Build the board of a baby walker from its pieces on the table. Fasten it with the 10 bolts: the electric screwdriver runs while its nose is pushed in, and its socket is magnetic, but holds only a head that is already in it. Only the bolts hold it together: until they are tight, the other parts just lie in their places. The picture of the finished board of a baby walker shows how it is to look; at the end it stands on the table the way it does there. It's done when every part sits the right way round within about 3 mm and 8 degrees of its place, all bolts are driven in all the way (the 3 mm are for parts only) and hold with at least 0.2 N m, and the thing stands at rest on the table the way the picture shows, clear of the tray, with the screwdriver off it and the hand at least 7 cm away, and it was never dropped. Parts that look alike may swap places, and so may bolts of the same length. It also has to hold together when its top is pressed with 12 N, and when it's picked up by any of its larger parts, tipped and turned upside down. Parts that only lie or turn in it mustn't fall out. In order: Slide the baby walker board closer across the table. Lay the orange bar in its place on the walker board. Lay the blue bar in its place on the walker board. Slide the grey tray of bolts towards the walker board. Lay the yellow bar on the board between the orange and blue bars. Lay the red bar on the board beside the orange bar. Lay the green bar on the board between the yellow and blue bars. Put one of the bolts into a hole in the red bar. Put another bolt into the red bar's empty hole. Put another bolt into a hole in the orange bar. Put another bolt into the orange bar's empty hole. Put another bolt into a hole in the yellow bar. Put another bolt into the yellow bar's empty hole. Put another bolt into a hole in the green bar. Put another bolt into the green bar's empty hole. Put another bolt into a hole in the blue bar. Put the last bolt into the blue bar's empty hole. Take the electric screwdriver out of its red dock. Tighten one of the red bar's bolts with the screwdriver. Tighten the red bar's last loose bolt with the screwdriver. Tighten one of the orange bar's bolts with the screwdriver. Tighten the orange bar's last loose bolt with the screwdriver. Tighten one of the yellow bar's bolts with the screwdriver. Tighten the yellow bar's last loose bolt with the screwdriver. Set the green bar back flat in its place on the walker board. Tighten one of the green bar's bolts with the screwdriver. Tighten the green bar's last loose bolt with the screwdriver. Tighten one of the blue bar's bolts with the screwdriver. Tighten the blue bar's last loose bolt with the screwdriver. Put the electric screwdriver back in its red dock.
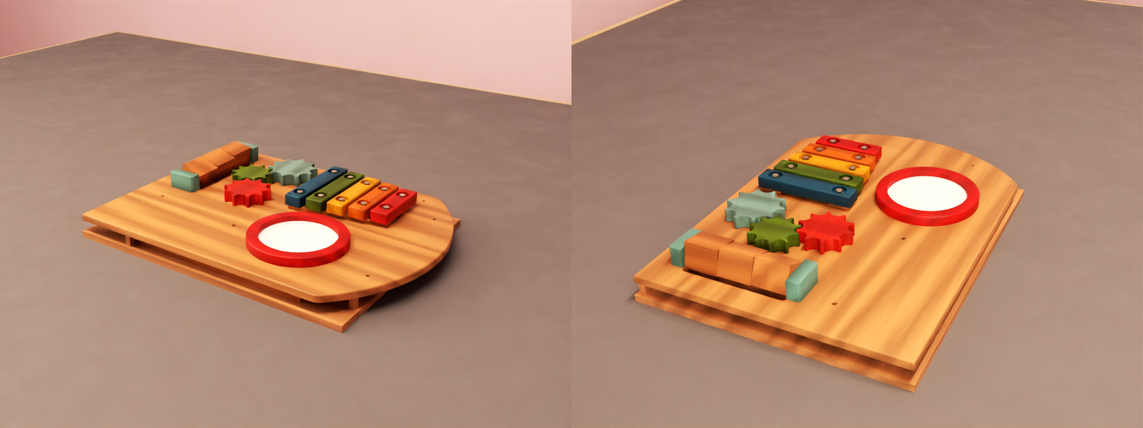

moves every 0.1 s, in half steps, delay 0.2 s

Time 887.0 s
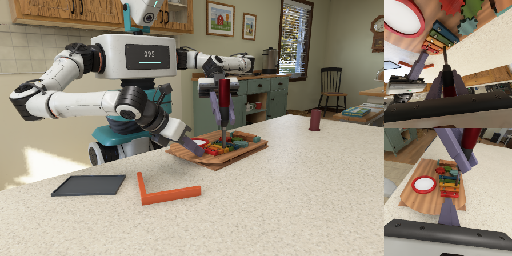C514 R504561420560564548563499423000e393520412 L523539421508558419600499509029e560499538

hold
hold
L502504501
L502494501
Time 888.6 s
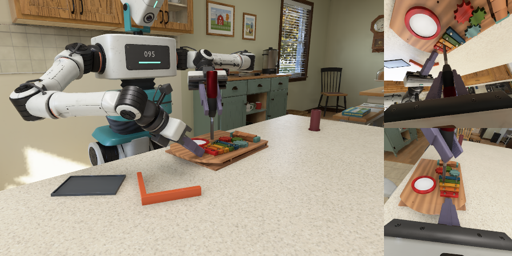C514 R505561420560564548563499423000e393520412 L515534430508558419600499509029e560496540

hold
hold
hold
hold
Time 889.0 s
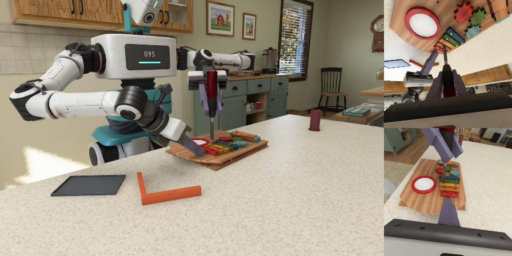C514 R505561420560564548563499423000e393520412 L515534430508558419600499509029e560496540

hold
hold
hold
hold
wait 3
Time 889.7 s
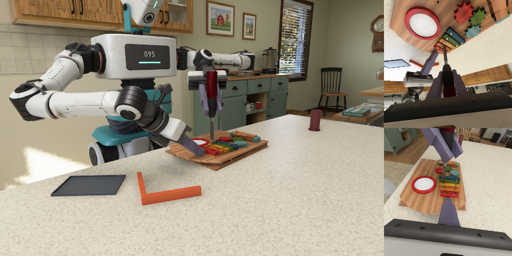C514 R505561420560564548563499423000e393520412 L515534430508558419600499509029e560496540

hold
hold
hold
hold
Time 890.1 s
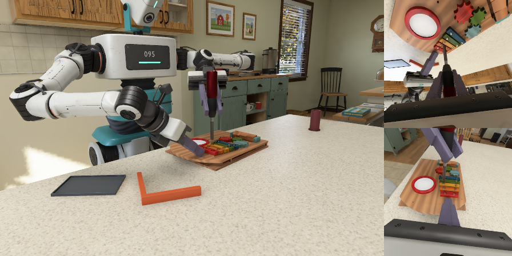C514 R505561420560564548563499423000e393520412 L515534430508558419600499509029e560496540

hold
hold
hold
hold
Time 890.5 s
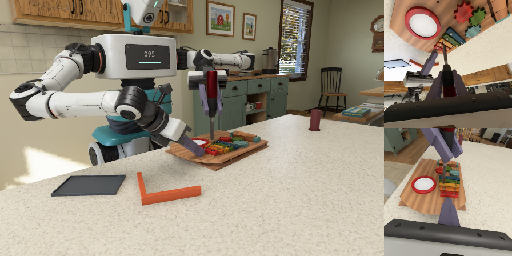C514 R505561420560564548563499423000e393520412 L515534430508558419600499509029e560496540

hold
hold
hold
hold
